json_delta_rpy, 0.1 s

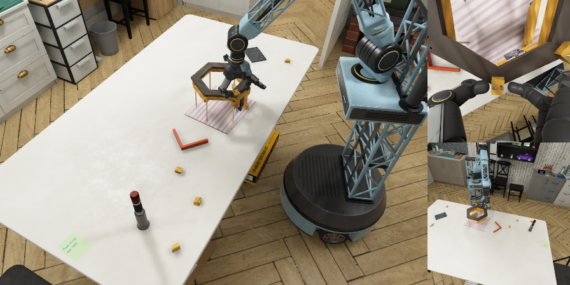R 633 114 196, -3 -4 -100, -83 -56 5, 34, tips 0 -30 158, 30 124 157, 0 28 160, -30 123 159. Base. Camera 581 1306 1154, 9 -67 -73, -99 -13 0

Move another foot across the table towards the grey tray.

{"arm": {"position": {"x": 0.1, "y": 0.1, "z": 4.9}, "grip": 0.24}}
